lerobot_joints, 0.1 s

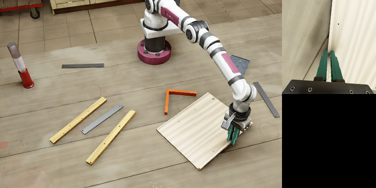R joints -12 78 30 -21 78 -125, 584 128 783, 9 4 -100, -91 -41 -10, 8. Camera 1045 -352 1668, -65 18 -74, 26 97 0
{"j1.pos": -11.8, "j2.pos": 77.9, "j3.pos": 30.3, "j4.pos": -20.8, "j5.pos": 78.5, "j6.pos": -125.5, "grip.pos": 10}

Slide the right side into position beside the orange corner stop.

{"j1.pos": -12.3, "j2.pos": 77.2, "j3.pos": 31.9, "j4.pos": -20.2, "j5.pos": 76.9, "j6.pos": -124.3, "grip.pos": 0}
